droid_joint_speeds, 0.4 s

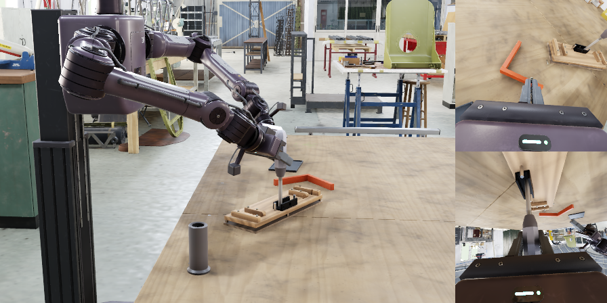R joints 74 77 -96 110 -16 9 71, 552 -199 912, 55 65 -53, -77 64 -1, 29. L joints 84 61 -115 104 -13 3 -86, 548 140 837, 44 -62 -65, -63 -73 26, 2. Torso joints 686. Base. Camera 561 -1653 1265, -10 97 -22, 99 10 0

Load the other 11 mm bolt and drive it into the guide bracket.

[0.00, 0.00, 0.00, 0.00, 0.00, 0.00, 0.00, 1.00, -0.64, -0.24, 0.00, -0.15, 1.40, 0.15, -0.92, 1.00, -0.001, 0.000, 0.000, 0.000]
